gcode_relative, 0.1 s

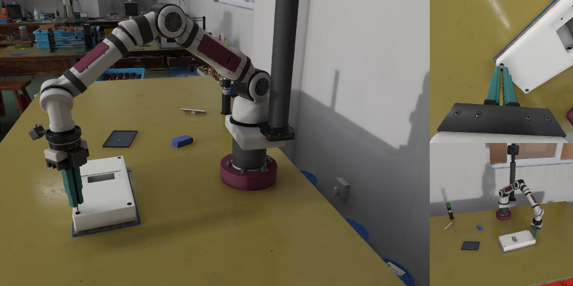R 465 164 847, 0 0 -100, -68 -73 0, 5. Camera 314 918 1303, -20 -89 -41, -97 22 0

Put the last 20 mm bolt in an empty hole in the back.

G91 G1 X0.1 Y-0.5 Z-1.8 A0.0 B0.0 C0.0 S0.0
